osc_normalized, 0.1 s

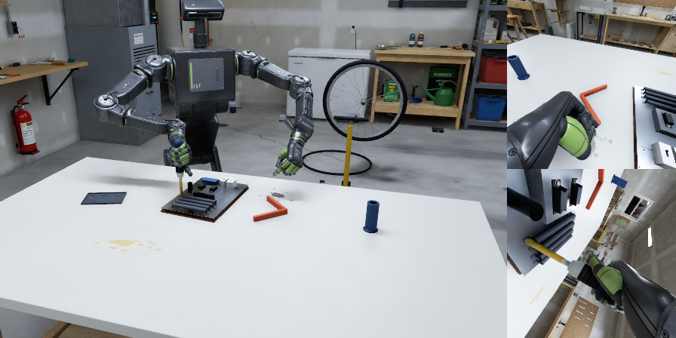R 589 -293 923, 61 -74 -27, 76 65 -5, 0, tips 65 97 78, 21 30 73, 5 29 62, -11 28 58, -27 38 70. L 638 95 858, -17 -61 -77, -98 15 10, 0, tips 21 -44 80, 17 -47 124, 6 -44 74, -10 -40 66, -22 -38 60. Base. Camera 2039 -590 1476, -86 36 -36, 39 92 0

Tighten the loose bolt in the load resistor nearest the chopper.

[0.003, -0.001, -0.006, 0.000, 0.000, 0.000, 0.99, 0.000, 0.000, 0.000, 0.000, 0.000, 0.000, 0.000, 0.000, 0.000, 0.000, 0.000, 0.000, 0.000, 0.000, 0.000, 0.000, 0.000, 0.000, 0.000, 0.000, 0.000, 1.00, 0.000, 0.000, 0.000, 0.000, 0.000, 0.000, 0.000, 0.000, 0.000, 0.000, 0.000, 0.000, 0.000, 0.000, 0.000, 0.000, 0.000, 0.000]
